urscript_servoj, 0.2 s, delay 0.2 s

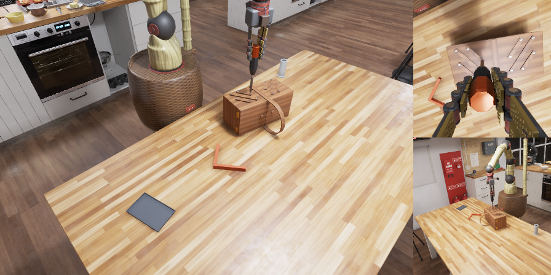R joints -19 -7 26 104 1 58 39, 460 149 1107, -2 0 -100, 35 94 -1, 31. Torso joints 225. Base. Camera 1090 -684 1587, -55 49 -67, 68 73 -2
servoj([-0.3289, -0.1162, 0.4468, 1.8145, 0.0113, 1.0107, 0.6761])
rq_move(195)
set_torso([0.225])
set_base([0.000, 0.000, 0.0000])

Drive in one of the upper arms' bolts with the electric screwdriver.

servoj([-0.3275, -0.1123, 0.4564, 1.8203, 0.0106, 0.9912, 0.6749])
rq_move(255)
